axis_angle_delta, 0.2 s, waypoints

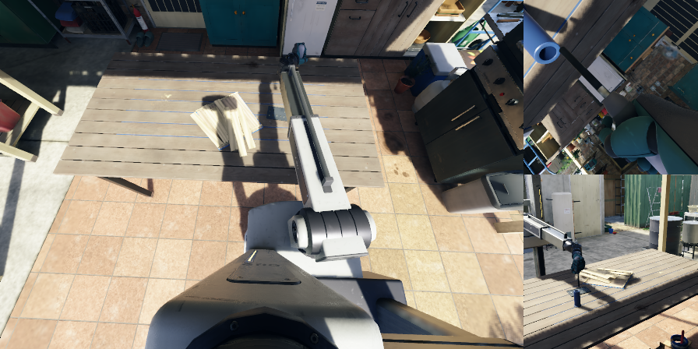R 945 -51 254, 40 -91 -7, 88 41 -24, 0, tips 36 65 102, 19 32 74, 5 28 74, -8 26 69, -20 27 69. Base. Camera 11 173 884, 36 1 -93, 3 -100 0

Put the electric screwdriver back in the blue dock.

position: 0.6 -1.5 -0.3; rotation: 0.83 -0.07 -0.55 0.9; thumb: -0.1 0.3 -0.2; index: 0.1 0.0 -0.2; middle: 0.0 0.1 0.0; ring: 0.0 0.3 -1.5; little: 0.2 0.1 -2.1
base: 0.0 0.0 0.0
